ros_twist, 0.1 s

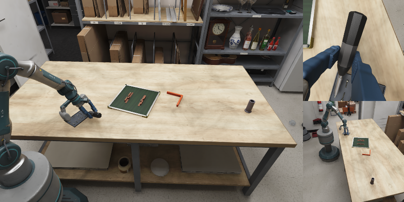R 424 -291 49, -2 -45 -89, -83 50 -23, 33. Base. Camera -473 -708 926, 77 2 -63, 3 -100 1

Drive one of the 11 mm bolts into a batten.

twist: {linear: {x: -0.003, y: 0.002, z: -0.005}, angular: {x: 0.00, y: 0.00, z: 0.00}}
gripper: {position: 0.001}
cmd_vel: {linear: {x: 0.000, y: 0.000}, angular: {z: 0.00}}
